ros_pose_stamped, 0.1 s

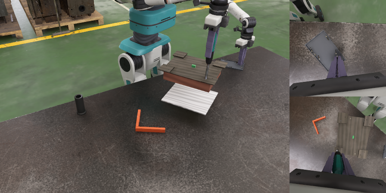R 580 -248 323, -2 0 -100, -21 98 0, 27. L 500 327 16, 3 -1 -100, 14 99 0, 4. Base. Camera 1045 -1124 802, -56 58 -59, 72 69 0
right_pose: {position: {x: 0.5799, y: -0.2480, z: 0.3233}, orientation: {x: 0.105, y: -0.994, z: 0.000, w: 0.013}}
right_gripper: {position: 0.0269}
left_pose: {position: {x: 0.4996, y: 0.3272, z: 0.0162}, orientation: {x: 0.069, y: 0.997, z: -0.001, w: 0.017}}
left_gripper: {position: 0.0036}
base: {forward: 0.0000, left: 0.0000, turn_left: 0.000}

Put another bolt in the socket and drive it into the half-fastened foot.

right_pose: {position: {x: 0.5799, y: -0.2480, z: 0.3184}, orientation: {x: 0.113, y: -0.993, z: 0.000, w: 0.013}}
right_gripper: {position: 0.0000}
left_pose: {position: {x: 0.5001, y: 0.3272, z: 0.0152}, orientation: {x: 0.069, y: 0.998, z: 0.001, w: -0.005}}
left_gripper: {position: 0.0000}
base: {forward: 0.0000, left: -0.0001, turn_left: 0.000}
